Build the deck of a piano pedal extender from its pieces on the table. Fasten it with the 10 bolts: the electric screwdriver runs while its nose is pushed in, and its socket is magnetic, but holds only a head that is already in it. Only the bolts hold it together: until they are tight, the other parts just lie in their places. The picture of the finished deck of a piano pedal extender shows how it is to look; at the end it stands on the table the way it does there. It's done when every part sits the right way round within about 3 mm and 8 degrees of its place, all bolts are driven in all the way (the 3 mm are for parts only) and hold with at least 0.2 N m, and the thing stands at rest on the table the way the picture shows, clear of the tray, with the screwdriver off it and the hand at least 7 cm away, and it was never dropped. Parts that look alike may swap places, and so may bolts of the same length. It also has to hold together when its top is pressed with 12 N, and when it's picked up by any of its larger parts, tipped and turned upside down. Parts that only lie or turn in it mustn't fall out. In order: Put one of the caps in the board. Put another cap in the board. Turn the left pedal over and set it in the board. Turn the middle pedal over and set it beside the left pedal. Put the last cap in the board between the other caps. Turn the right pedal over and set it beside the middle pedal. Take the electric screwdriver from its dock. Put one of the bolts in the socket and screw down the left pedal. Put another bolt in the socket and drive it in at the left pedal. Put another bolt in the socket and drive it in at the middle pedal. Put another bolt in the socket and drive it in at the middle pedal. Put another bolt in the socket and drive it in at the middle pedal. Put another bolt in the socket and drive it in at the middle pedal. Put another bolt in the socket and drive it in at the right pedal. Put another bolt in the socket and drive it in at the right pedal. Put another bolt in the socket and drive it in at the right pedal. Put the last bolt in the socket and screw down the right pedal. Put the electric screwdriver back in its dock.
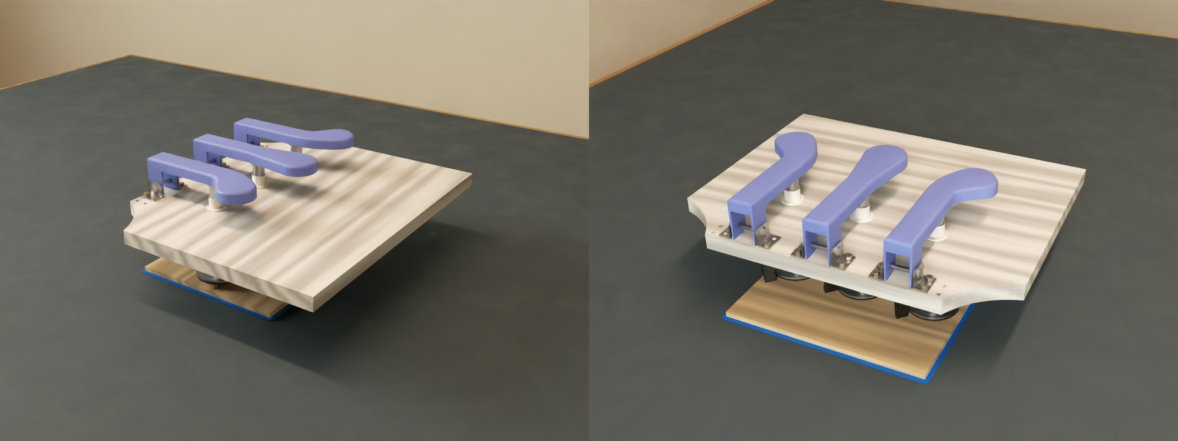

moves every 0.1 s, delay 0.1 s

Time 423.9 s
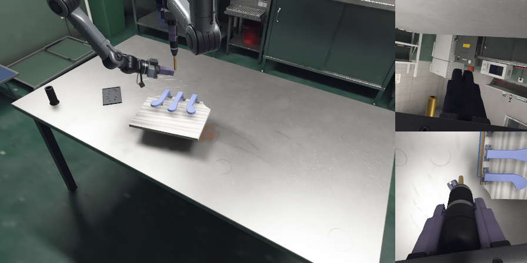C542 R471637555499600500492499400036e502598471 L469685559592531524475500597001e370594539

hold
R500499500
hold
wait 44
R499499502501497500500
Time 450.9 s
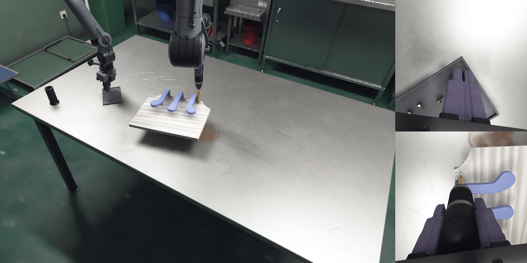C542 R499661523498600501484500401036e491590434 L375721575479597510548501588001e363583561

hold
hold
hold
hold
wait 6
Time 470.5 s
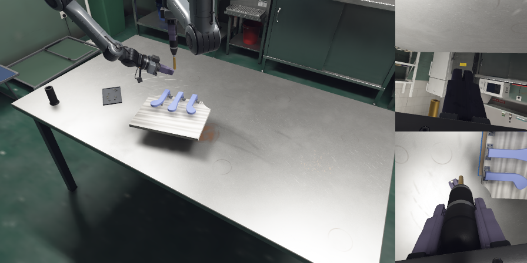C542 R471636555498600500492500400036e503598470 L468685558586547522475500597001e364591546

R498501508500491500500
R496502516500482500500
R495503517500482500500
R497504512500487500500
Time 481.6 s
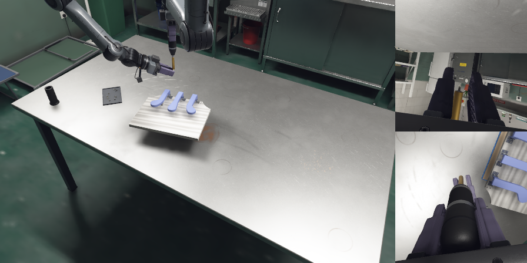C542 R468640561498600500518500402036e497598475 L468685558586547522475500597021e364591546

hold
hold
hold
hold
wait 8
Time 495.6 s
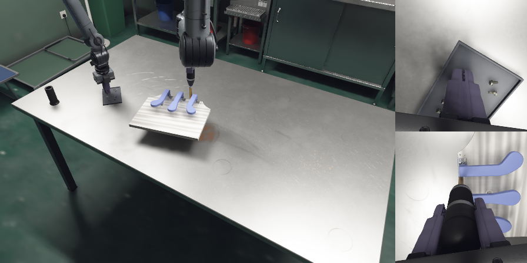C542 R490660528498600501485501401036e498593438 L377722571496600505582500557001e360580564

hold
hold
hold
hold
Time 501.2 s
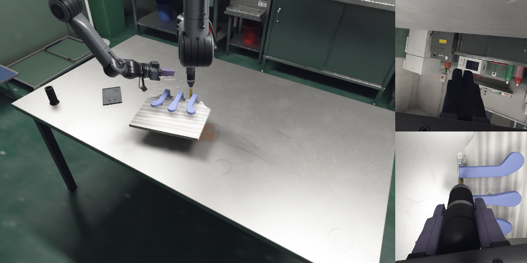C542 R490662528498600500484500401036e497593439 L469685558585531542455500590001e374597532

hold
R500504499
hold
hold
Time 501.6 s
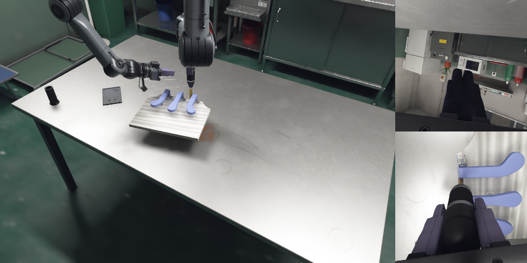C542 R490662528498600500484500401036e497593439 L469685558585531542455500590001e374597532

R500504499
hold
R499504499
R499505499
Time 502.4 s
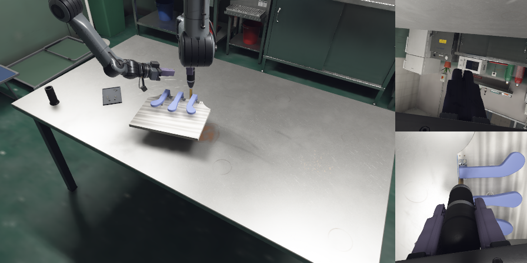C542 R490663529497600500484500401036e497593439 L469685558585531542455500590001e374597532

hold
hold
hold
hold
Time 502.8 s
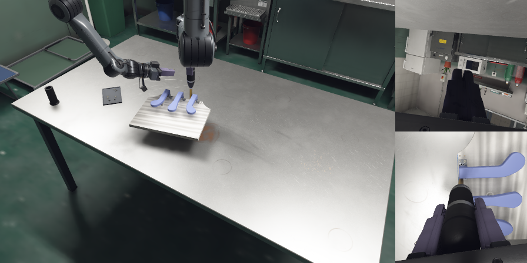C542 R490663529497600500484500401036e498593439 L469685558585531542455500590001e374597532

hold
hold
hold
hold
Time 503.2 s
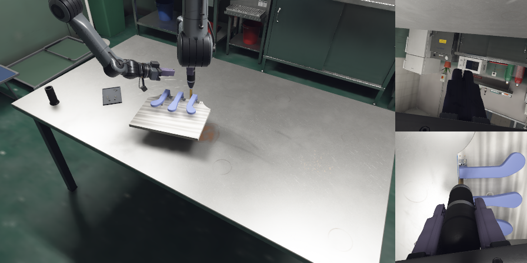C542 R490663529498600500484500401036e497593439 L469685558585531542455500590001e374597532

hold
hold
R500501499
R500499499
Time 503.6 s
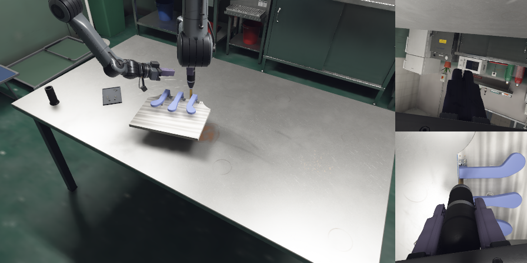C542 R490663528498600500485500401036e496593439 L469685558585531542455500590001e374597532

R499499499
R500499499
hold
hold
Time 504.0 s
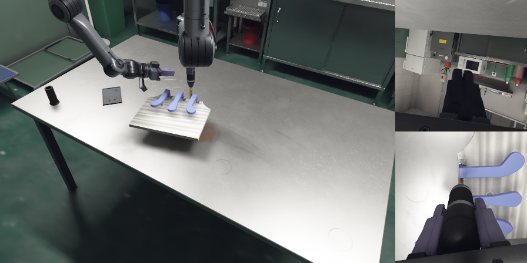C542 R490662528498600501485500401036e498593438 L469685558585531542455500590001e374597532

hold
hold
hold
hold
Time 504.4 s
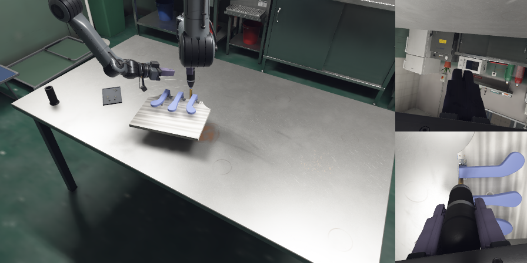C542 R490662528498600501485501401036e498593438 L469685558585531542455500590001e374597532

hold
hold
hold
hold
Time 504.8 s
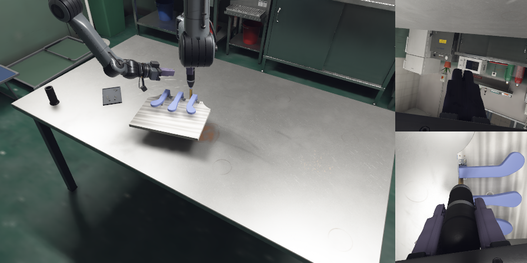C542 R490662528498600501485501401036e498593438 L469685558585531542455500590001e374597532

hold
hold
hold
R500500500
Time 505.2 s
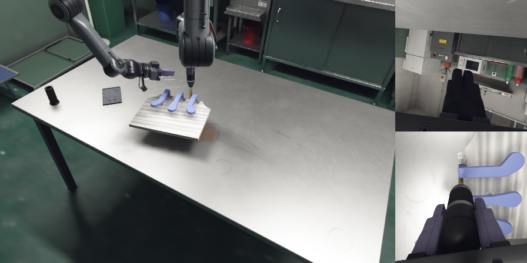C542 R490662528498600501484500401036e497593438 L469685558585531542455500590001e374597532

hold
hold
hold
hold
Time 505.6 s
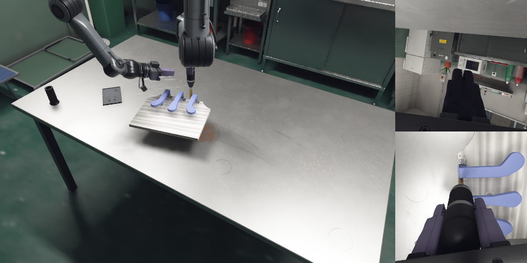C542 R490662528498600501485500401036e497593438 L469685558585531542455500590001e374597532

hold
hold
hold
hold
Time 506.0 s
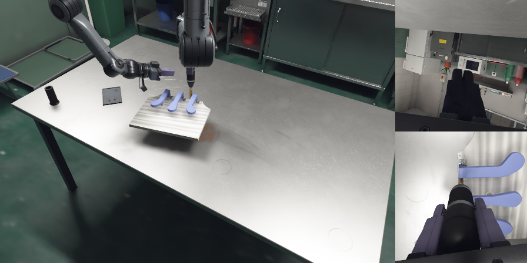C542 R490662528497600501484500401036e497593438 L469685558585531542455500590001e374597532

hold
hold
hold
hold
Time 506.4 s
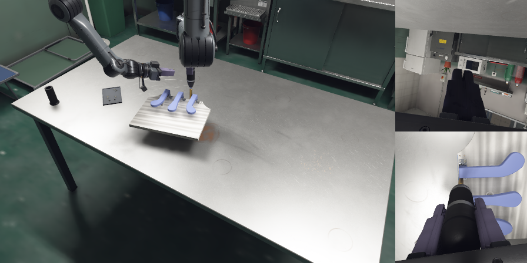C542 R490662528497600501484500401036e497593438 L469685558585531542455500590001e374597532

hold
hold
hold
hold
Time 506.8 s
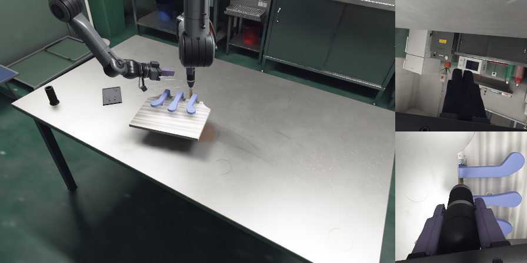C542 R490662528498600501485500401036e497593438 L469685558585531542455500590001e374597532

hold
hold
hold
hold
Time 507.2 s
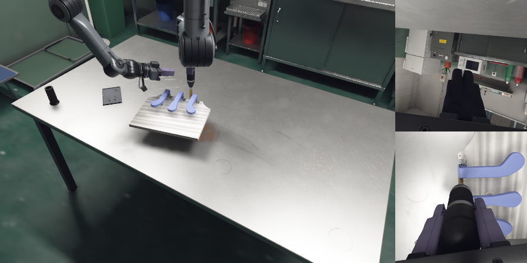C542 R490662528498600501484500401036e498593438 L469685558585531542455500590001e374597532

hold
hold
R500499500
R499497500
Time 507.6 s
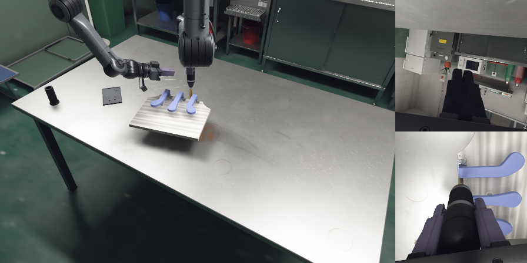C542 R490662528498600501484500401036e498593438 L469685558585531542455500590001e374597532

R500495500
R500494500
hold
hold
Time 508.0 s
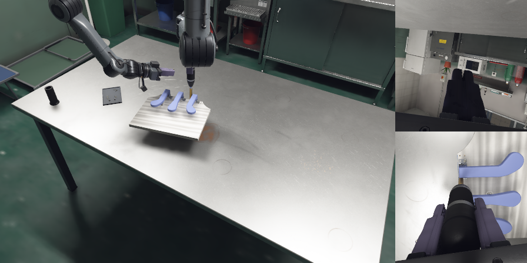C542 R490661528497600501484500401036e497593438 L469685558585531542455500590001e374597532

R500499500
hold
hold
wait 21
R500493500
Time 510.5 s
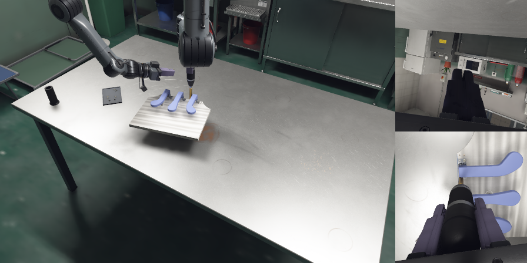C542 R490661528498600501484500401036e498593438 L469685558585531542455500590001e374597532

R500481500
R500470502
R498464506
R493466514500499500500e520504518
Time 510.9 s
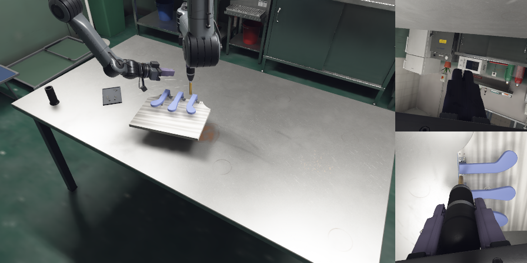C542 R490650529498600500484500401036e503593439 L469685558585531542455500590001e374597532

R487473526500497500500
R483479534500496500500
R480481536500496500500
R480482535500497500500
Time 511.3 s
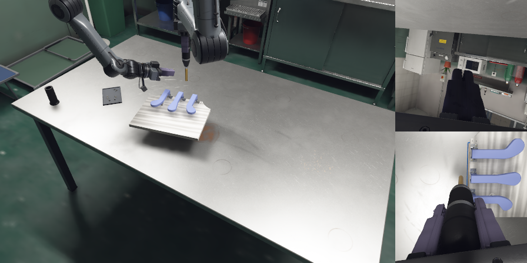C542 R484641540498600500489500401036e507595450 L469685558585531543455500589001e374596532

R480484533500497500500
R480490527
R480498518
R484502510
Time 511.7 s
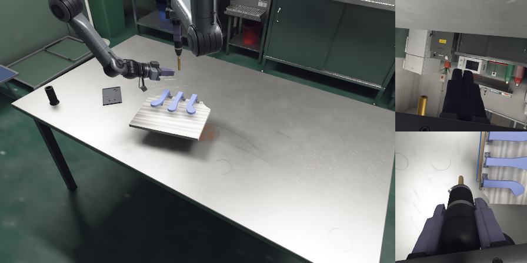C542 R475636553498600500492500400036e504598467 L469685558585531543455500589001e374596532

hold
R499499501
hold
hold
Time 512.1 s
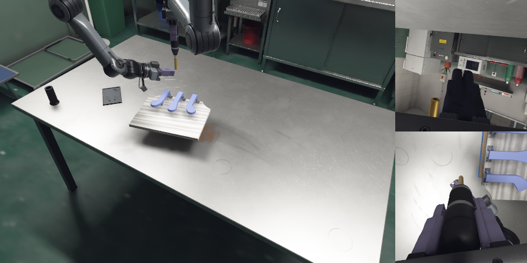C542 R472636555498600500492500400036e503598470 L469685558585531542455500590001e374596532

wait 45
R500499501500501500500
R498499504500509500500
R496500508500519500500
R494501512500526500500
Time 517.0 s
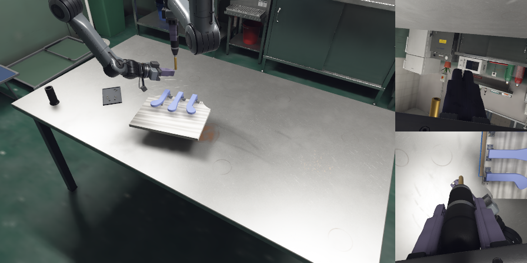C542 R472637556498600500486500401036e503598471 L469685558585531542455500590001e374596532

R494501513501527500500
R496502510501521500500
R498503505500513500500
R499502502500506500500 L500499500
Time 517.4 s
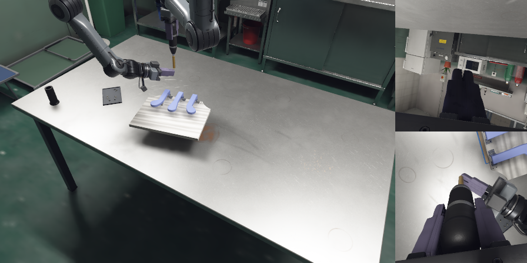C542 R470638561498600501452500413036e502598476 L469685558585531542455500590001e374596532

hold
hold
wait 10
R499500500
hold
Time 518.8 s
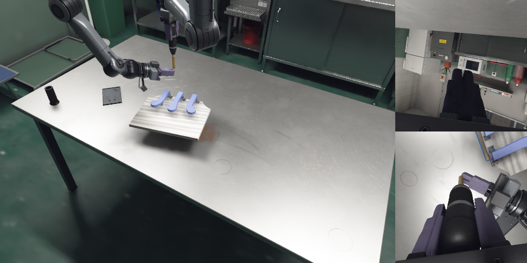C542 R470639561498600502447500415036e502598477 L469685558585531542455500590001e374596532

hold
R500500500
hold
hold
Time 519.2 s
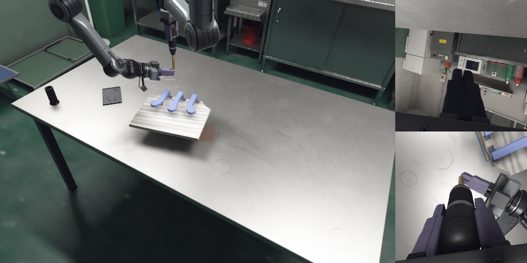C542 R470639561498600502447500415036e502598476 L469685558585531542455500590001e374596532

hold
hold
R500500501
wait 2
R500500500
hold
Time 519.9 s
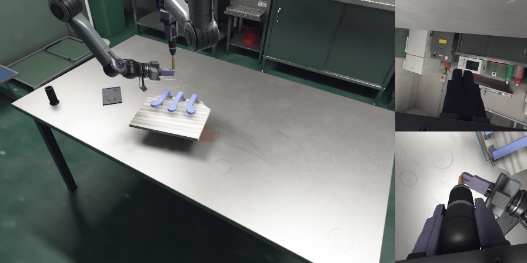C542 R470640561498600502447500415036e502598476 L469685558585531542455500590001e374596532

hold
R501499499
hold
hold
